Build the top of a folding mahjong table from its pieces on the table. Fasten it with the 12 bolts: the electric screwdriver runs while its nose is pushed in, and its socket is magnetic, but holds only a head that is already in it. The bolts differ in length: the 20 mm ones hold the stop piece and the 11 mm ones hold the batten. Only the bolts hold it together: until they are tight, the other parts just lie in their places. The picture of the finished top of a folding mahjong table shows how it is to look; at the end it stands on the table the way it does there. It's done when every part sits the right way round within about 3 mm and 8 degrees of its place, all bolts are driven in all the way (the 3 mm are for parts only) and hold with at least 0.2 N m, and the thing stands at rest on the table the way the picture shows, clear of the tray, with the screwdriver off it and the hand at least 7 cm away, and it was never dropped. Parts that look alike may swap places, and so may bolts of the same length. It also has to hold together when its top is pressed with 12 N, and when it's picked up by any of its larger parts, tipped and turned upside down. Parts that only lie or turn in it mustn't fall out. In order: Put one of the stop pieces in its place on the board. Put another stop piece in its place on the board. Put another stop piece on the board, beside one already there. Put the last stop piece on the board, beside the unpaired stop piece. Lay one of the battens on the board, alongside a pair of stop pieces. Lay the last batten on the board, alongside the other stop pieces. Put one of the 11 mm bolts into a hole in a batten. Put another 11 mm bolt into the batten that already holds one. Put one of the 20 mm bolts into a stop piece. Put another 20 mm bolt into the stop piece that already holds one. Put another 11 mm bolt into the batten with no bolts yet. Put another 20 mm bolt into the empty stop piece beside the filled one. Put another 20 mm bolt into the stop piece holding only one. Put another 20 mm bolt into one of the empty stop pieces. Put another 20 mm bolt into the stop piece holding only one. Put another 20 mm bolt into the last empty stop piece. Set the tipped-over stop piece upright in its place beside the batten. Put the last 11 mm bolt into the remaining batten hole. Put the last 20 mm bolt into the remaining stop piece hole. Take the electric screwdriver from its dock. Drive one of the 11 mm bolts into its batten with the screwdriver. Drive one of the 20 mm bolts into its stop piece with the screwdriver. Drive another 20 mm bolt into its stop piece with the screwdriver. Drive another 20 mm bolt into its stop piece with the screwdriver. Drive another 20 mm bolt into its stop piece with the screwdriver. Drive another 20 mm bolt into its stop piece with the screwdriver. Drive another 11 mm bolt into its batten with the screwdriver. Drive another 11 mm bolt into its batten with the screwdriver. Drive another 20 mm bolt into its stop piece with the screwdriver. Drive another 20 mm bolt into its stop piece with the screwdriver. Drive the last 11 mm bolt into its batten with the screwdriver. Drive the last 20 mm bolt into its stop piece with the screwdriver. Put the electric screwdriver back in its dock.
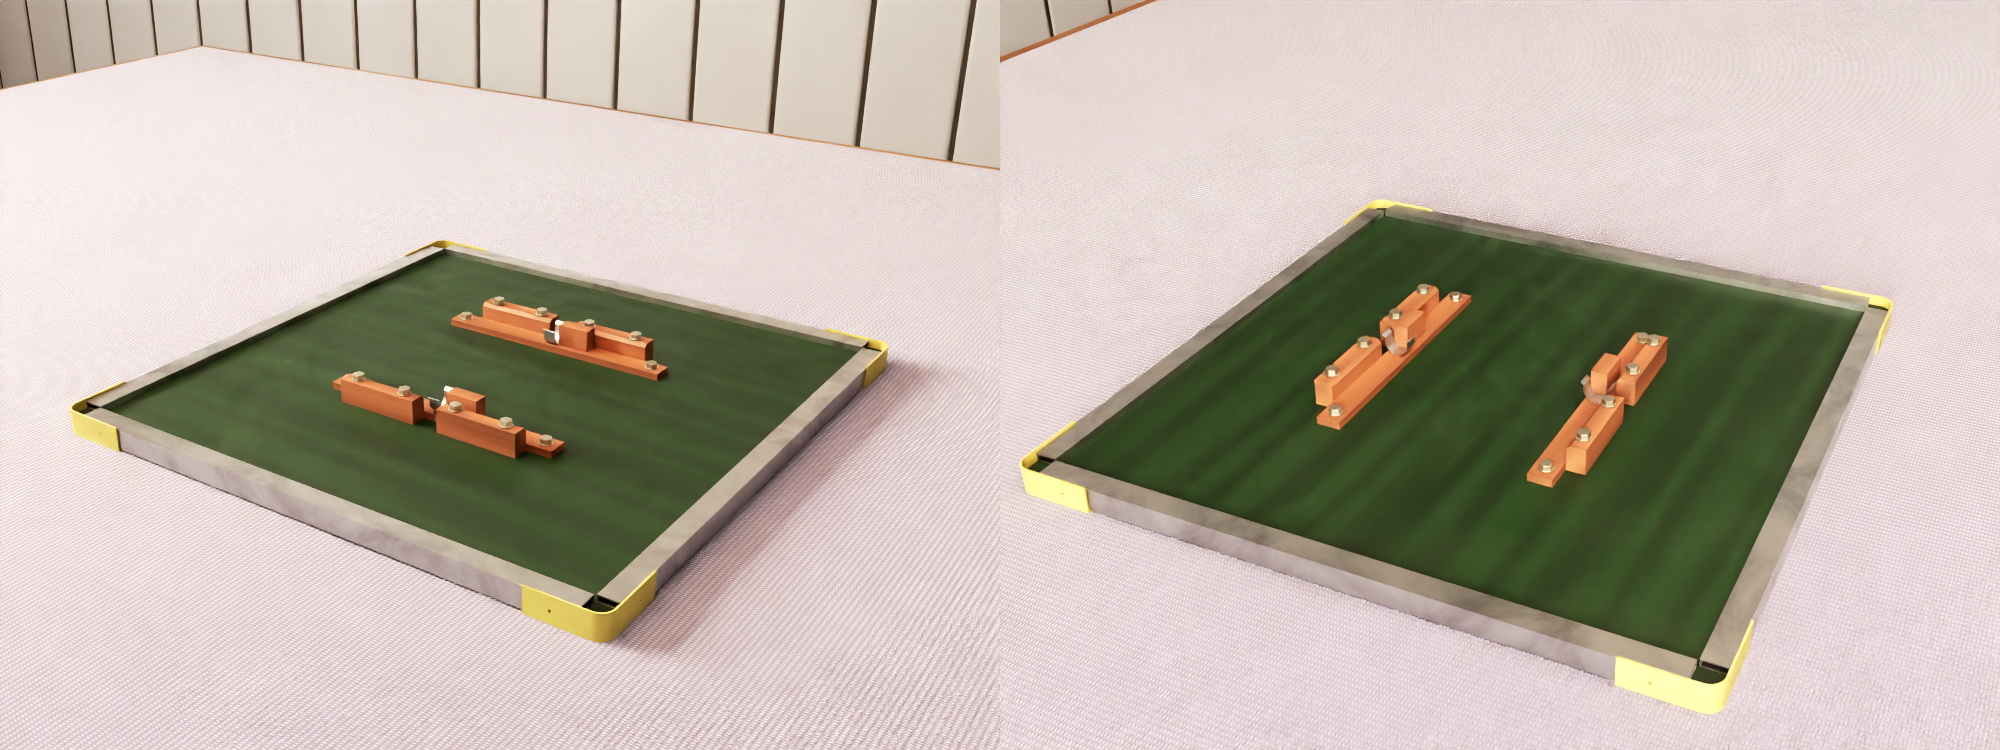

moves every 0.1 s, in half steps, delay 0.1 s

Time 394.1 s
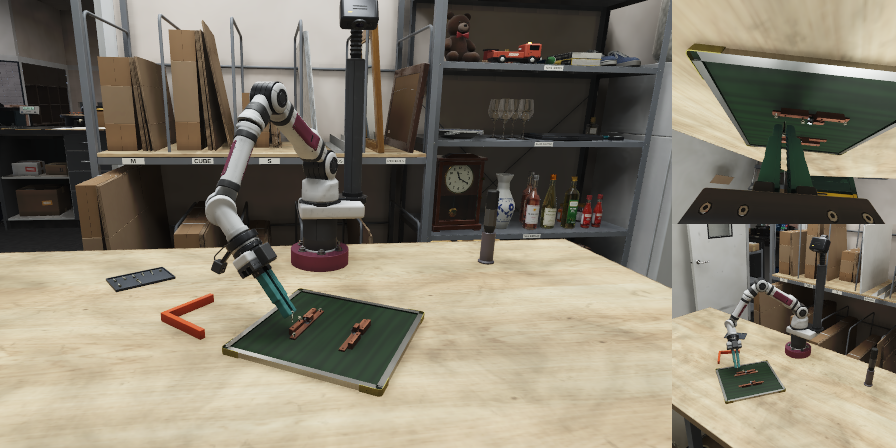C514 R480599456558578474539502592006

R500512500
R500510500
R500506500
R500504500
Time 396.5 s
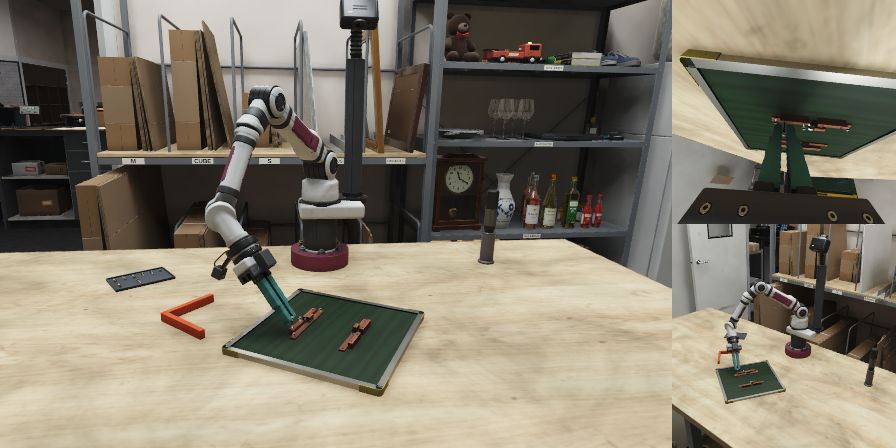C514 R480602456558577474539502592006

hold
hold
hold
hold
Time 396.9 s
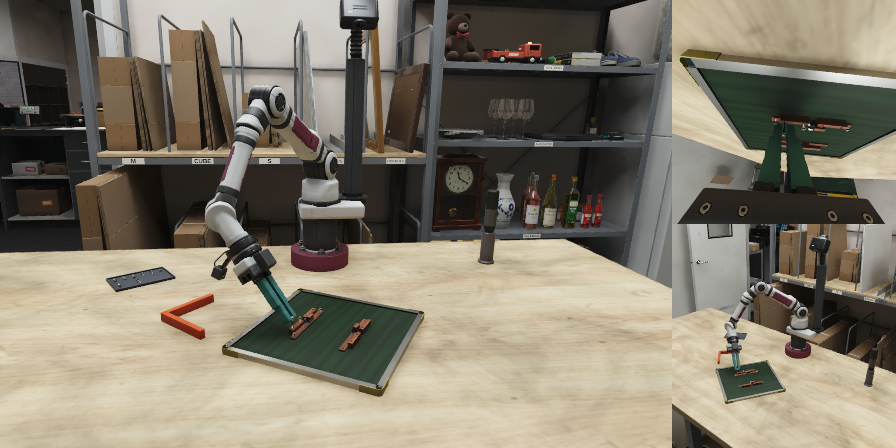C514 R480602456558577474539502592006

hold
hold
hold
hold
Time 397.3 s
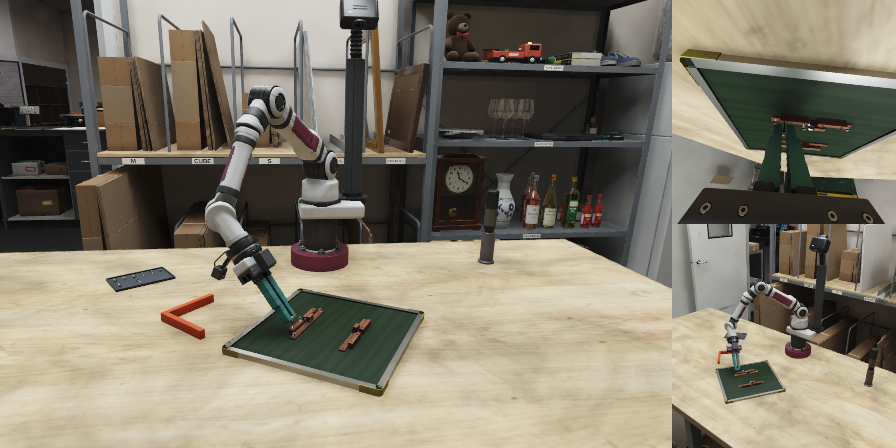C514 R480602456558577474539502592006

hold
hold
hold
hold
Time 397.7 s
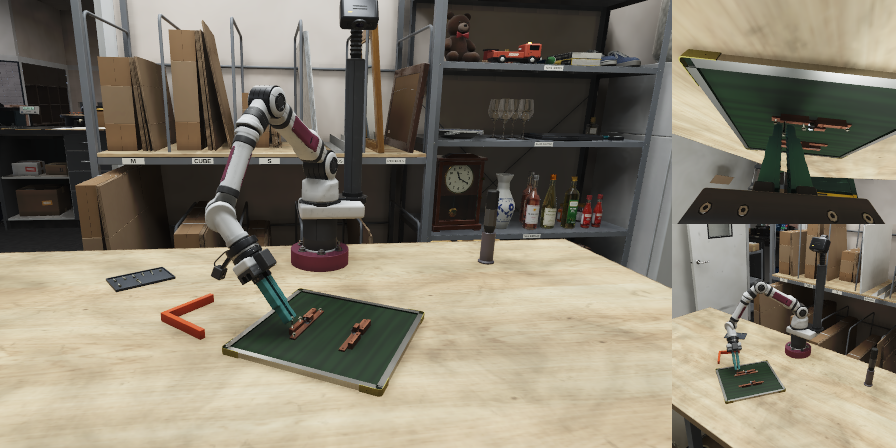C514 R480602456558577474539502592006

hold
R500502500
R500498500
R501496502
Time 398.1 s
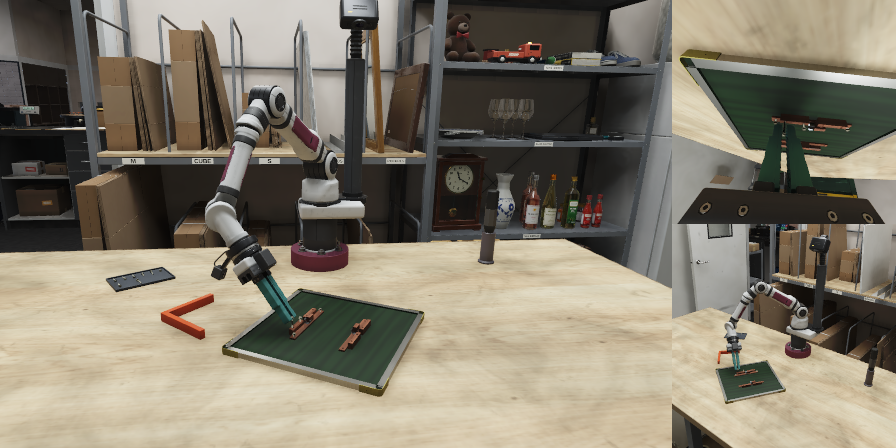C514 R480602456558577474539502592006

hold
hold
R500500500
R500502500
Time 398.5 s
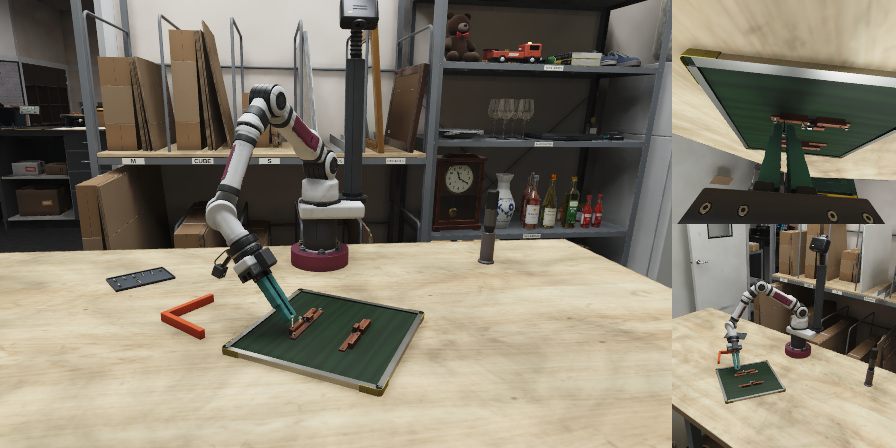C514 R481601456557578474539502592006

R500504500
R500504500
R500504500
hold
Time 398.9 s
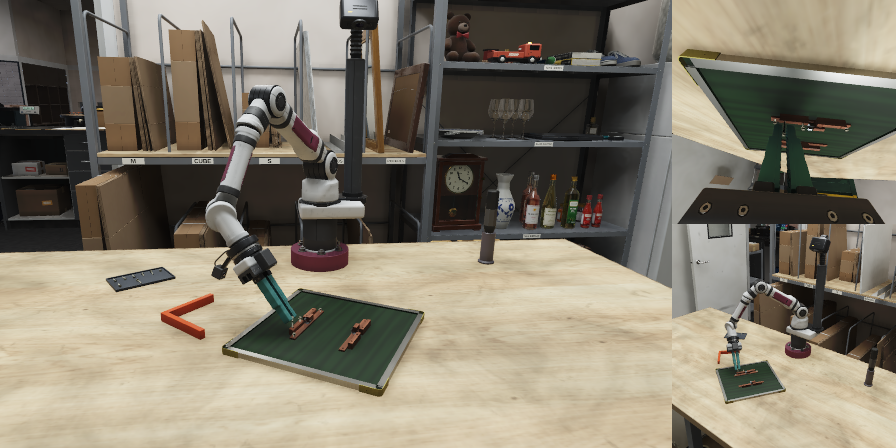C514 R481602456558577474539502592006

hold
hold
hold
hold
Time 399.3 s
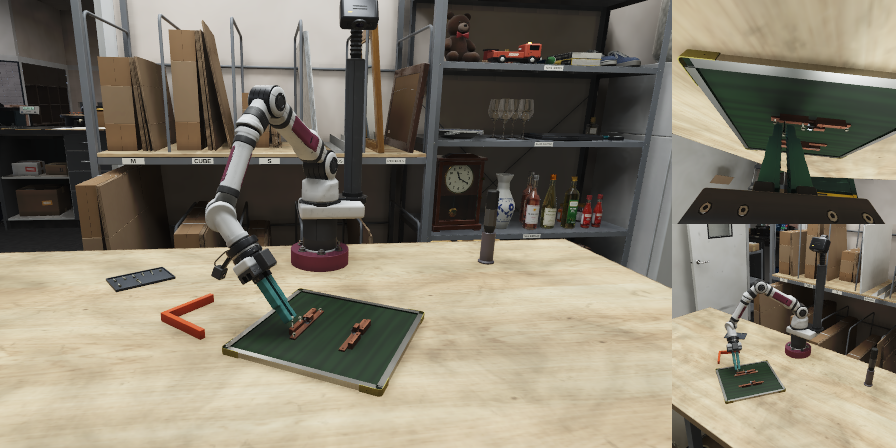C514 R481602456558577474539502592006

hold
hold
hold
hold
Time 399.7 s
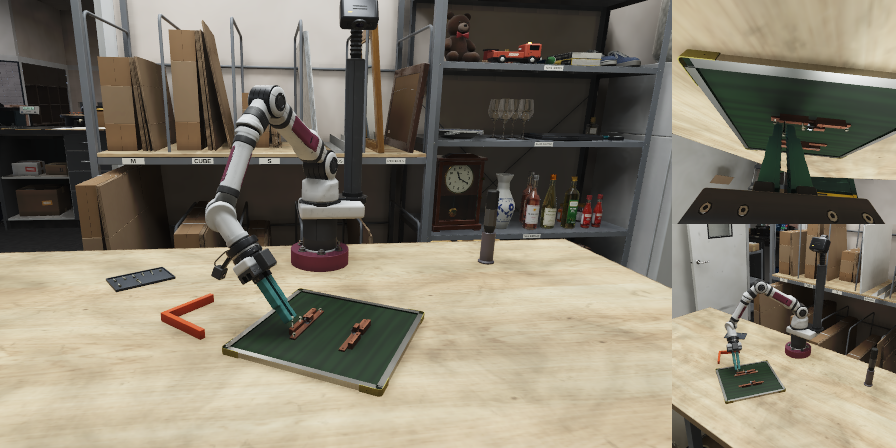C514 R481602456558577474539502592006

hold
hold
hold
hold
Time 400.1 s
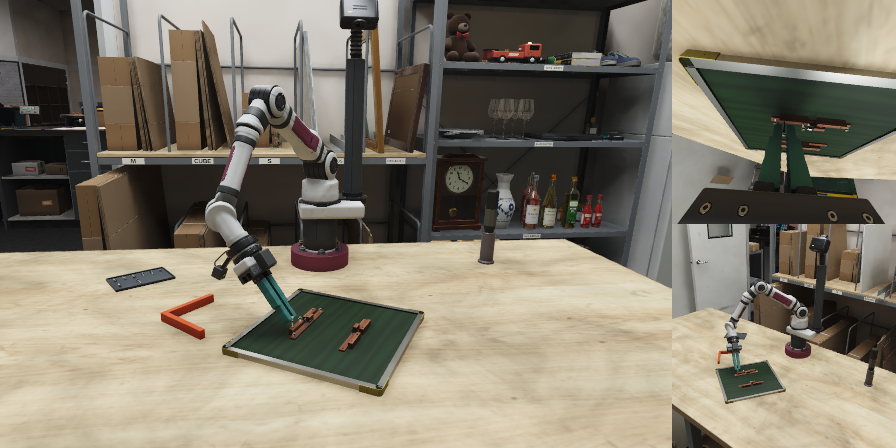C514 R481602456558577474539502592006

hold
hold
hold
hold
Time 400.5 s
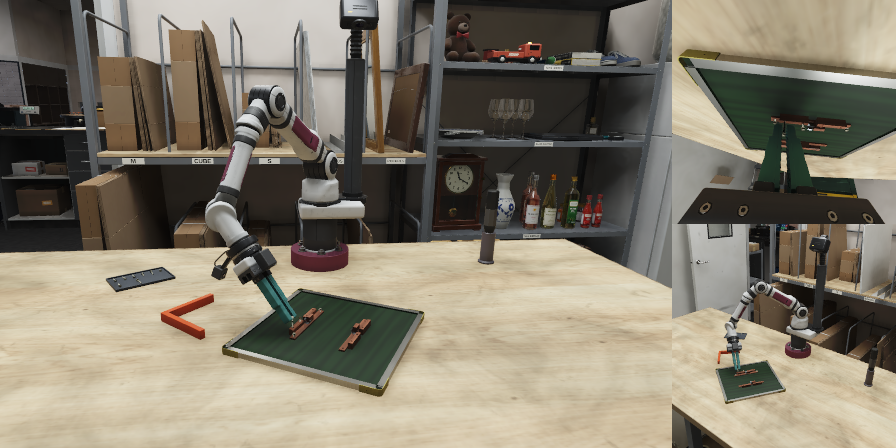C514 R481602456558577474539502592006

hold
hold
hold
hold
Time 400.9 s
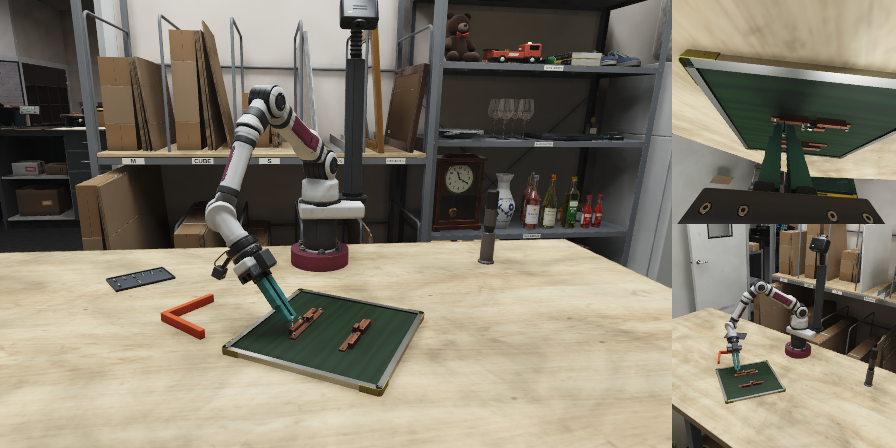C514 R481602456558577474539502592006

hold
hold
hold
hold
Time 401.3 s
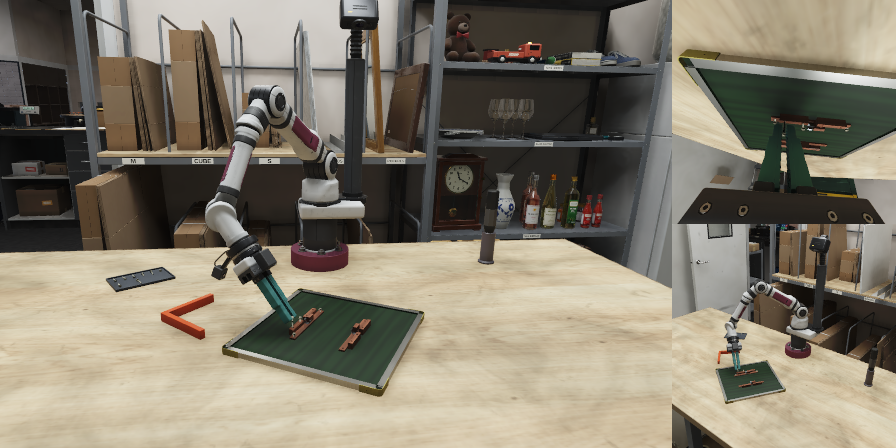C514 R481602456558577474539502592006

hold
hold
hold
hold
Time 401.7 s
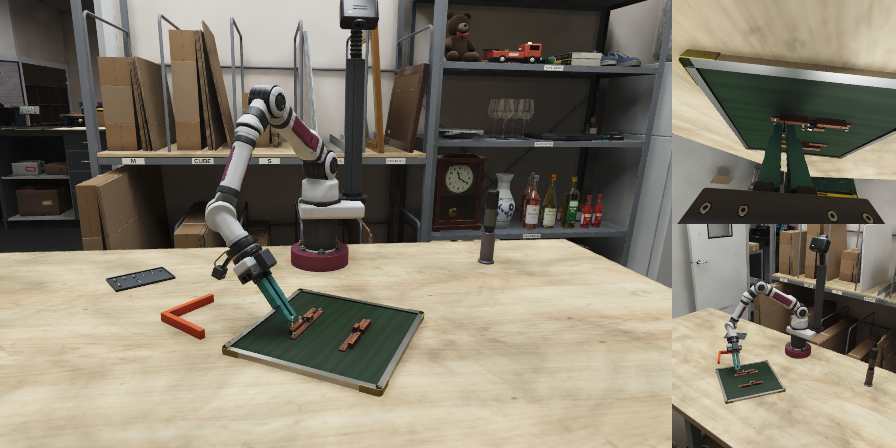C514 R481602456558577474539502592006

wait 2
R500498500
R500496500
R502496499
hold
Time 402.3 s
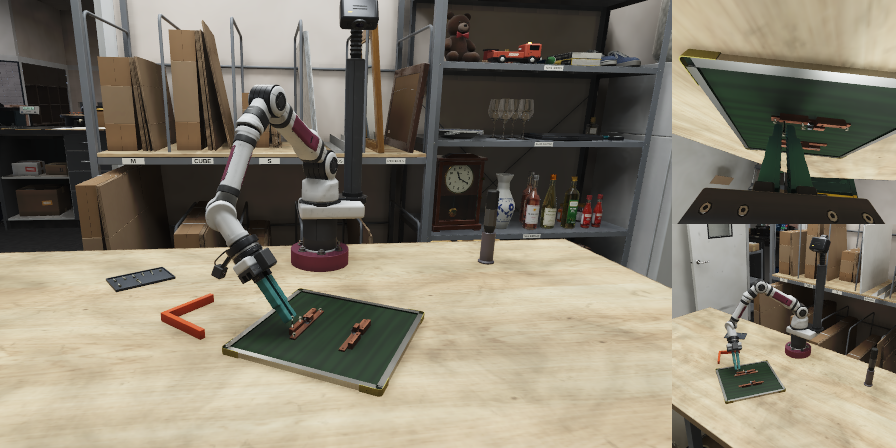C514 R481601456557578474539502592006

hold
R500502500
R500504500
R500506500
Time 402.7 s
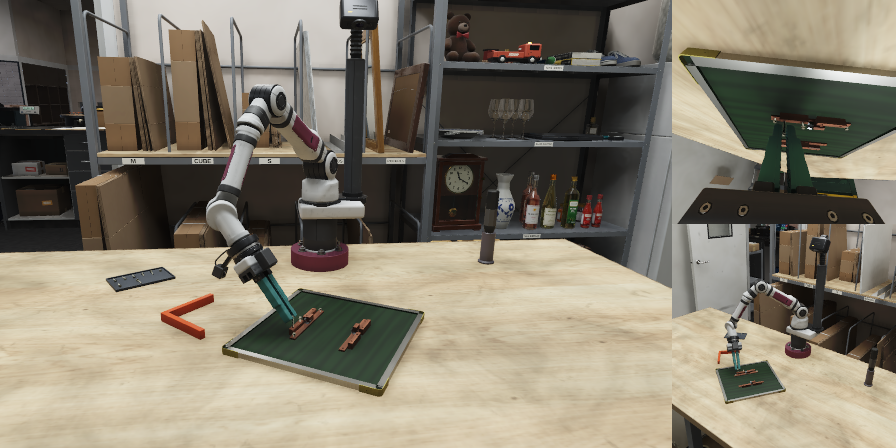C514 R481601456558578474539502592006

hold
R500504500
hold
hold
